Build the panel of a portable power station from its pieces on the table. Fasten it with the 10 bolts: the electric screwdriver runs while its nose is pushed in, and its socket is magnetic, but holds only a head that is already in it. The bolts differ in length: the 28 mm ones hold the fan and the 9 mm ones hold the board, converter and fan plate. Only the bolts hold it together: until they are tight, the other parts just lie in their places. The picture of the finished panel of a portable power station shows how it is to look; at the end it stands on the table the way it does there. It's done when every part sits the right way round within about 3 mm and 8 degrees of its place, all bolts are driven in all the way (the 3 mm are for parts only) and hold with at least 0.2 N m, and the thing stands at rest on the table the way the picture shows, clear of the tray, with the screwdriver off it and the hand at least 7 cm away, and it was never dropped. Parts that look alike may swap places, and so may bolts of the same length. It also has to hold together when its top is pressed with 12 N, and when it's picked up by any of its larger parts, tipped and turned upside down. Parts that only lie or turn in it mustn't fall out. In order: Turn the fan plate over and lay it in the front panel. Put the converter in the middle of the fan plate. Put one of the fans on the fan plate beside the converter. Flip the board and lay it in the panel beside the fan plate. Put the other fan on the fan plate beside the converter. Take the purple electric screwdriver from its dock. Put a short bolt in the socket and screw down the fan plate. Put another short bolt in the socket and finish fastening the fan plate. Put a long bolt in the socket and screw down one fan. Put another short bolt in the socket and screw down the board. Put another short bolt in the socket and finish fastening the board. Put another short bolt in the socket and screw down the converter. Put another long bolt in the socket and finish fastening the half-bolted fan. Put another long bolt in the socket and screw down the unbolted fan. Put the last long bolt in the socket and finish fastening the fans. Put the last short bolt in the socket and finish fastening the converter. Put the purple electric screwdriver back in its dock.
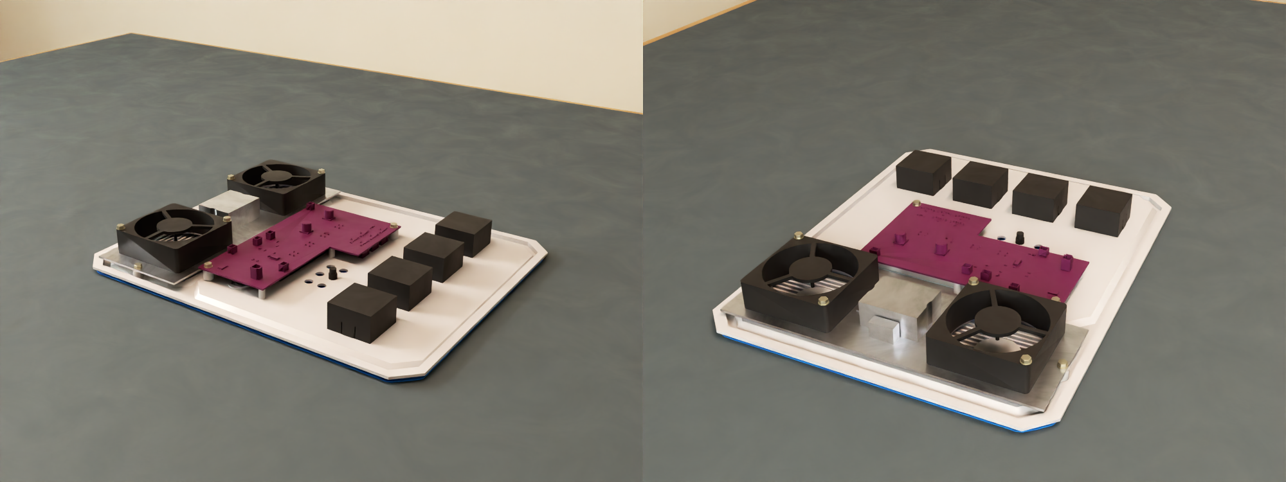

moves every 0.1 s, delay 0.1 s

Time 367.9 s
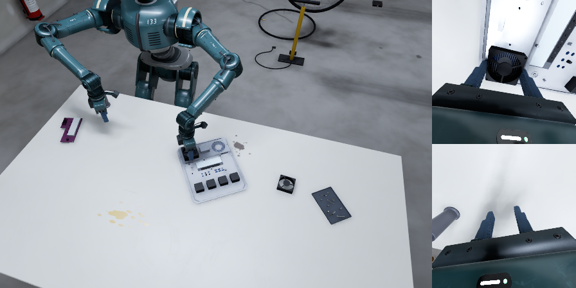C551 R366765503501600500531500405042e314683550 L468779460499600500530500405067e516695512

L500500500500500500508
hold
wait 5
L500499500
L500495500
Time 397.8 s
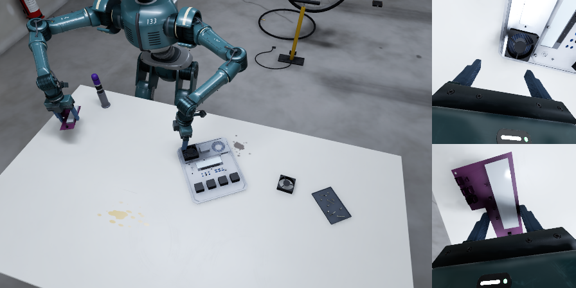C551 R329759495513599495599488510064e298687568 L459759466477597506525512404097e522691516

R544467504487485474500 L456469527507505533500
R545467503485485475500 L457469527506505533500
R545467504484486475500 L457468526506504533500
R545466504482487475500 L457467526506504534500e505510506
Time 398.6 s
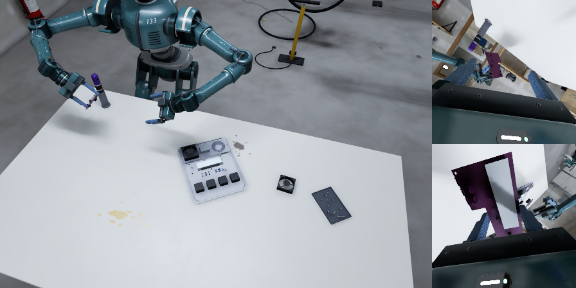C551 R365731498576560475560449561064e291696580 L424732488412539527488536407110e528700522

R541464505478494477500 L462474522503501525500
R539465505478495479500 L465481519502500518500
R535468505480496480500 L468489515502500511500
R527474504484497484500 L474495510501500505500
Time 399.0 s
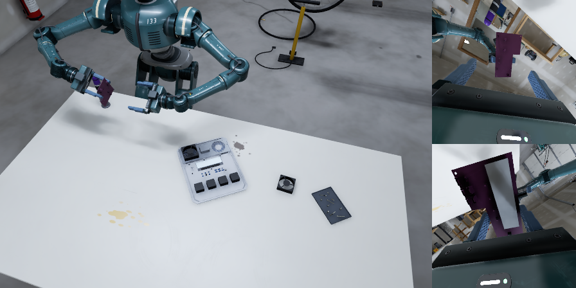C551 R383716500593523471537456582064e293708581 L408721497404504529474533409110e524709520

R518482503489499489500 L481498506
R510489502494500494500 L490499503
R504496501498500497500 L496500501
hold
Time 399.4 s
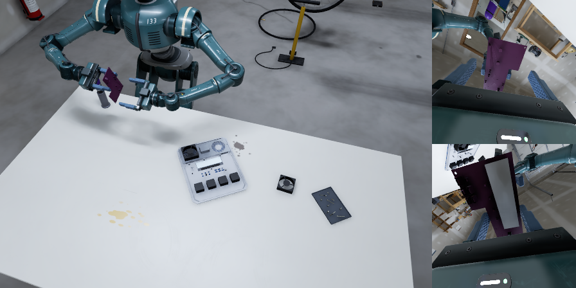C551 R391708501595502470529465589064e296716579 L400720500404500529473533410110e519711518

hold
hold
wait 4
R500500500499500500500
hold
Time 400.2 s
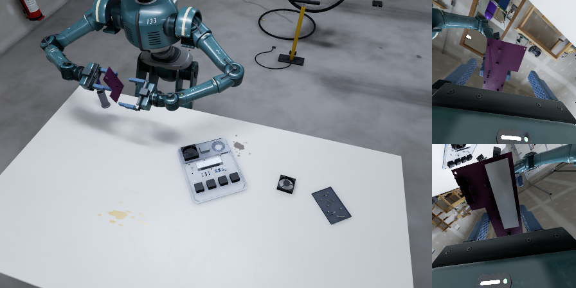C551 R391708501596501471528465589064e296717579 L400720500404500529473533410110e519712517

hold
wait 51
L498500501
L494500502
L488500504
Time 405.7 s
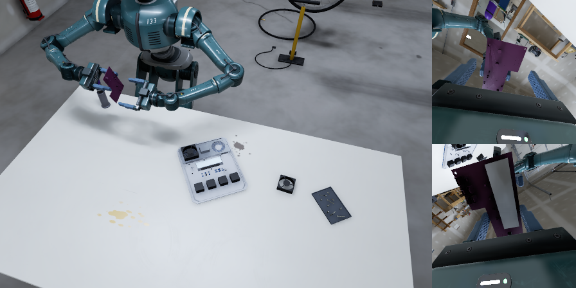C551 R391708501596501471528466590064e296717579 L399720500404500529473533410110e519712517

L483501506500501501500
L481501506
L482501505
L487500504
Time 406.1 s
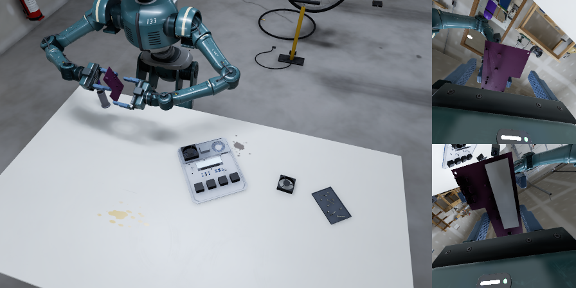C551 R391708501596501471528466590064e296717579 L392720502405499530471533410110e515713515

L492500503
L495500502
hold
hold
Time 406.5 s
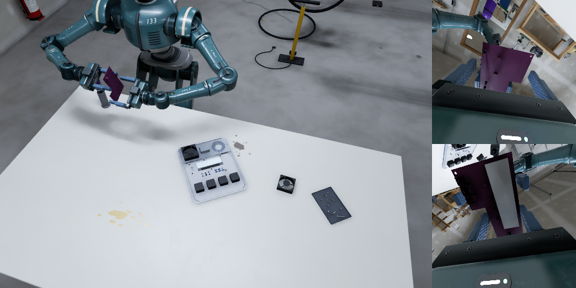C551 R391708501596501471528466590064e296717579 L389720504405499530471533410110e512714513

L501500500500500500468
hold
L500500500
hold
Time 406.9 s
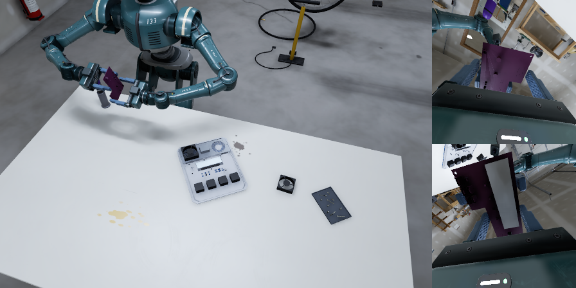C551 R391708501596501471528466590064e296717579 L389720504405499530471533410094e512714513

hold
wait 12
R500500500500500500521
hold
hold
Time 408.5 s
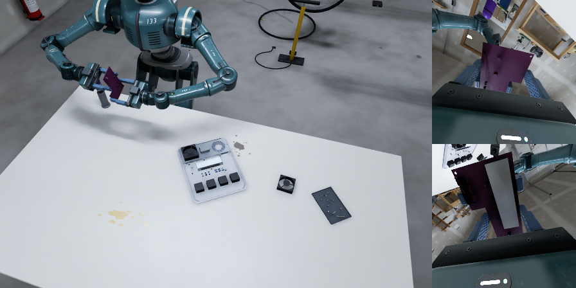C551 R391708501596501471528466590064e296717579 L389720504405499530471533410090e512714513

hold
hold
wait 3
R499500500
R496500501
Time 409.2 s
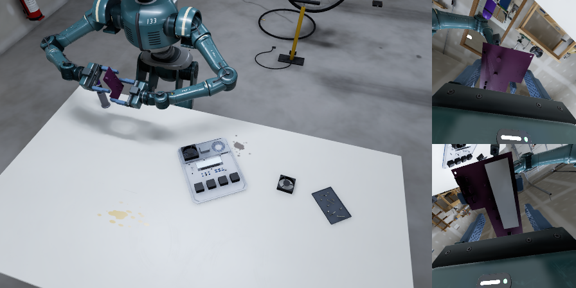C551 R391708501596501471528466590085e296717579 L389720504405499530471533410090e512714513

R488499503
R479499507
R476499508e490494517
R479500506
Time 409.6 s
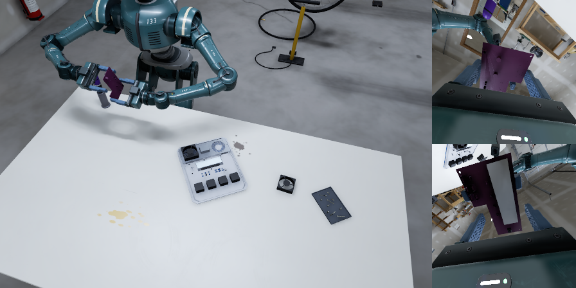C551 R387708502596501471528466590085e295717583 L389720504405499530471533410090e512714513

R488500504
hold
R499500501
hold
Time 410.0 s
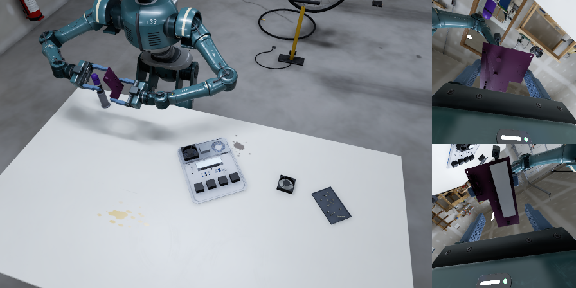C551 R381708504596501471528466590085e293715587 L389720504405499530471533410090e512714513

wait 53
R497500501 L502500500
R492500502 L506500499
R483500505501500501500 L514501495500500498500
R474501507501501504500 L522504491499501495500
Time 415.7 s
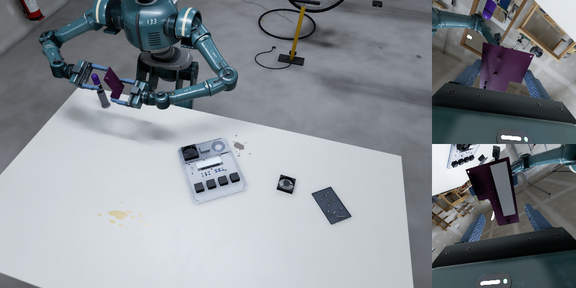C551 R379708505596501471528466590085e292715588 L390720503405499530472533410090e513714514

R466503509502502509500 L532510485499501491500
R463505509504504514500 L539515481499501486500
R463508509507505520500 L546519476499501482500
R466510509508506526500 L548521475499501480500
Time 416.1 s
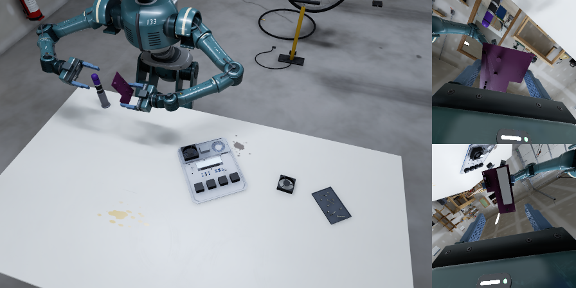C551 R366709508594513468535466587085e288709596 L402724498405511531475535410090e520708516

R466510508509507529500 L549523474499501478500
R465510509509508530500 L550524473499500478500
R464510509509508530500 L550524473498500478500e505482503
R464510509509508530500 L550524473498500478500
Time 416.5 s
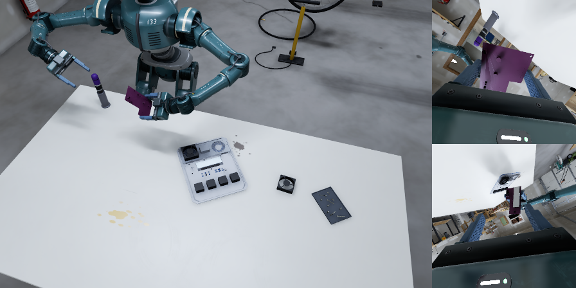C551 R352713512578551463555473579085e286698603 L422733487413539531485539409090e525700519

R465509509509507529500 L550523473498499478500
R463509510509507530500 L551524473498499478500
R463508511509507530500 L551522473497499478500
R462507511509508530500 L551522472497498477500
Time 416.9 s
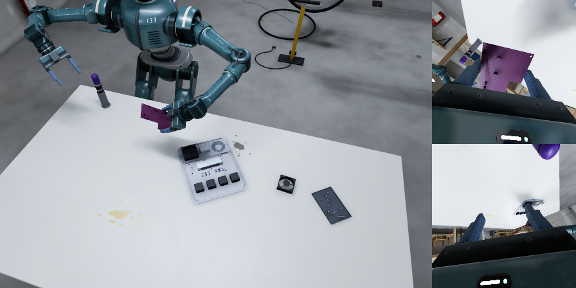C551 R337717516545582465571491570085e286691603 L443743476429564529498539408090e526695520

R465506510508507528500 L550522472496498478500
R469504509508506525500 L550522473496498478500
R476503507506505520500 L552522472496498478500
R484501505504503513500 L552520472496498478500
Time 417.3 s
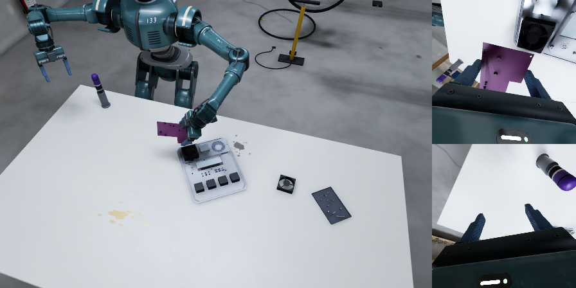C551 R322719520506596474577513562085e286688600 L465752464452584523512533406090e523692517

R492501503503501507500 L552520472495498478500
R497500501 L551521473494497479500
L546523476495497481500
L537525480496498485500
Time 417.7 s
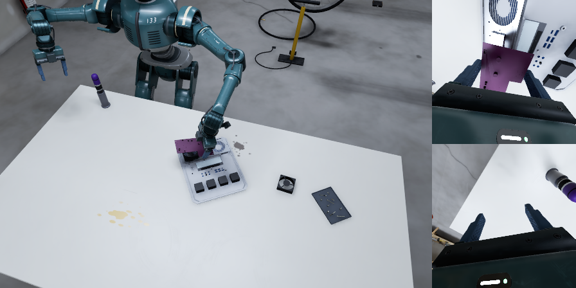C551 R317719522493597478577520561085e286687598 L487761453479596516525521405090e519692514

L526528486497499489500e487506491
Re500500501 L514529492498500494500
L505524496
L501517498
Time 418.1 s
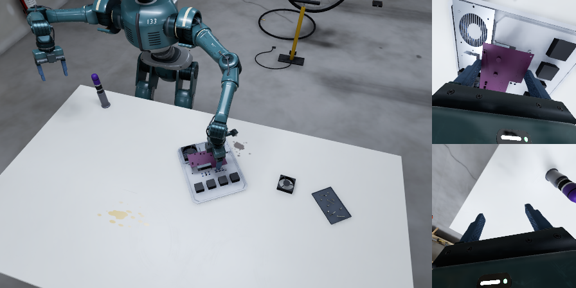C551 R317720522493597478577519561085e286688597 L498772447494599512530513405090e514695510

L499509499499500500500
hold
hold
hold
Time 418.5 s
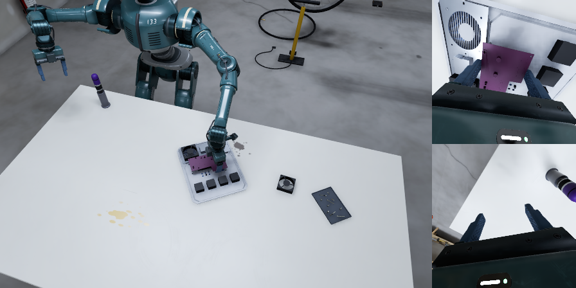C551 R317719522493597478577519561085e286687598 L498777446495599511530512405090e513697510

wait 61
L500502500
L499505500
L499507500
L500506500
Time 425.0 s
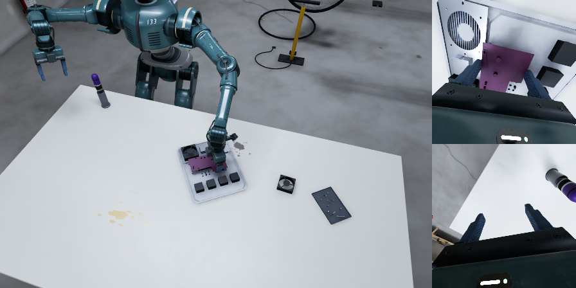C551 R317719522493597478577519561085e286687598 L498777446495599511530512405090e512698510

L499504500
L498501499
L497501499
L497501499
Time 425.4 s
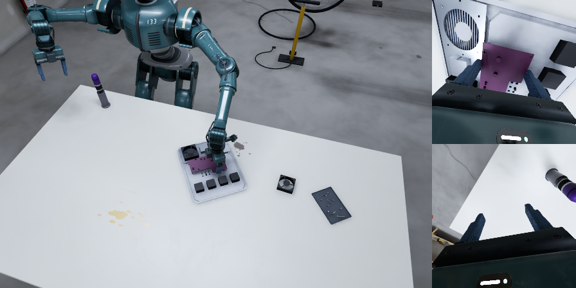C551 R317719522493597478577519561085e286687598 L498779446495599511530512405090e512699509

L497501499
L497501498
L498501497
L500501496
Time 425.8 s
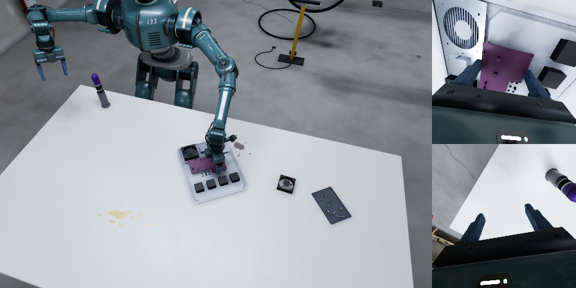C551 R317719522493597478577519561085e286687598 L498779446496599511530512405090e511699509

L501501495
L502502495
L502502497
L503502496
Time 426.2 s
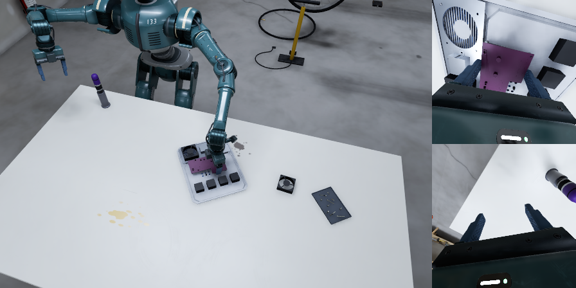C551 R317719522493597478577519561085e286687598 L498779445495599512530513406090e509699508

L503503497
L502504497498501499500
L502505498
L501506499498501499500
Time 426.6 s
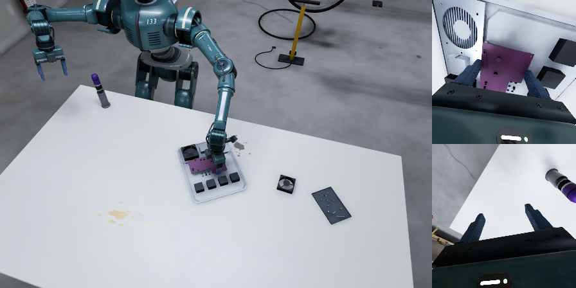C551 R317719522493597478577519561085e286687598 L498779445495599512530513405090e510700508

L501506499498500500500
hold
hold
hold
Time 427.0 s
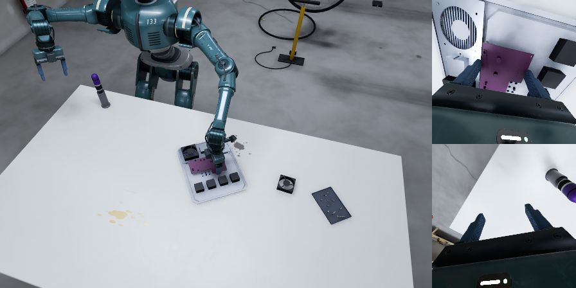C551 R317719522493597478577519561085e286687598 L498780445496599509530510405090e511699509

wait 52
L501505499499501501500
L501505500497500500500
L501506500496500500500
L501506500496500499500
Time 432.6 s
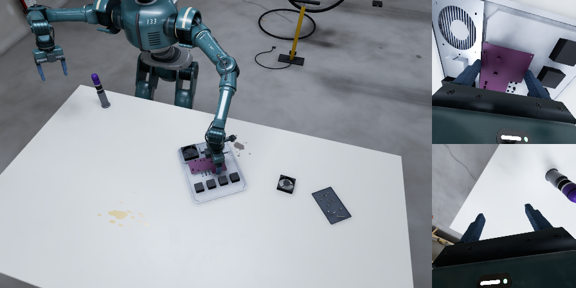C551 R317719522493597478577519561085e286687598 L498780445497600506530507405090e512699510

L501506501496500499500
L500506501496500499500
L500504501
L500503501499500500500
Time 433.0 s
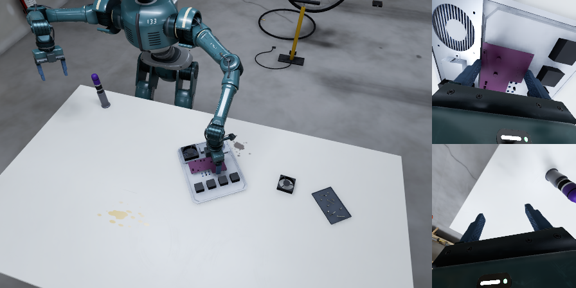C551 R317719522493597478577519561085e286687598 L498781445498600500530500405090e516697512

hold
L500502501
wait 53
L500502501501500500514
L500502501501500500509
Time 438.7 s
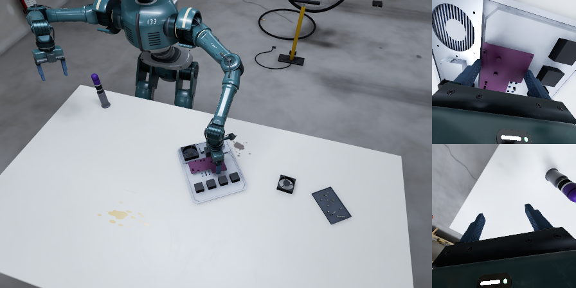C551 R317719522493597478577519561085e286687598 L498781446498600499530500405090e517697513

L501501500500500500500
hold
hold
hold
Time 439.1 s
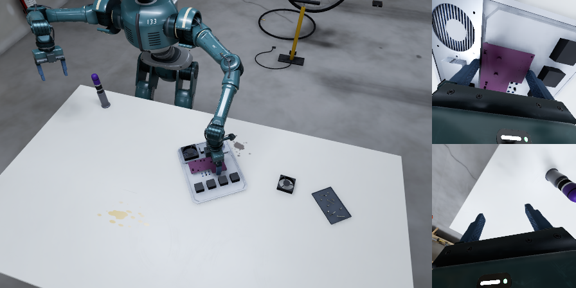C551 R317719522493597478577519561085e286687598 L498781446498600500530500405099e517697512

hold
L500500500
L500498500
L500492500
L500484499
L500474499
L500468500
